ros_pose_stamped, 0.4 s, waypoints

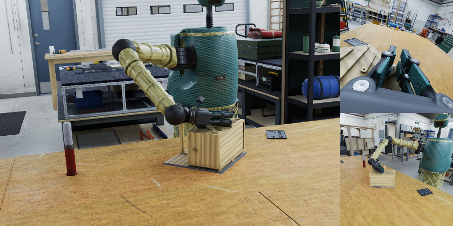R 833 -226 198, 5 99 -16, 100 -5 -3, 13. Base. Camera 2424 -895 626, -94 25 -22, 26 96 -5
pose: {position: {x: 0.8325, y: -0.2258, z: 0.1979}, orientation: {x: -0.558, y: -0.517, z: -0.463, w: 0.456}}
gripper: {position: 0.0133}
base: {forward: 0.0000, left: 0.0000, turn_left: 0.000}

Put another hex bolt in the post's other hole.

pose: {position: {x: 0.8331, y: -0.2256, z: 0.2023}, orientation: {x: -0.558, y: -0.517, z: -0.463, w: 0.455}}
